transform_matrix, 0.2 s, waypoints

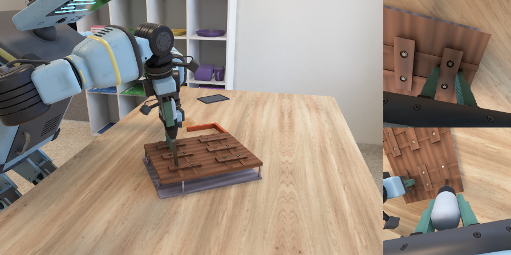R 571 -133 986, 6 18 -98, 52 -85 -12, 36. L 520 36 829, 1 -1 -100, -55 84 -1, 29. Base. Camera 837 -894 1286, -24 90 -38, 97 25 -1
right matrix: 0.852 0.519 0.064 0.571 0.501 -0.846 0.182 -0.133 0.149 -0.123 -0.981 0.986; gripper: 0.036
left matrix: -0.836 -0.549 0.007 0.520 -0.549 0.836 -0.012 0.036 0.000 -0.014 -1.000 0.829; gripper: 0.029
base: 0.000 0.000 0.000

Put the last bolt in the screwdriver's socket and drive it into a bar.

right matrix: 0.852 0.519 0.064 0.572 0.501 -0.846 0.184 -0.133 0.149 -0.124 -0.981 0.986; gripper: 0.000
left matrix: -0.841 -0.541 0.009 0.520 -0.541 0.841 -0.020 0.035 0.003 -0.022 -1.000 0.821; gripper: 0.000
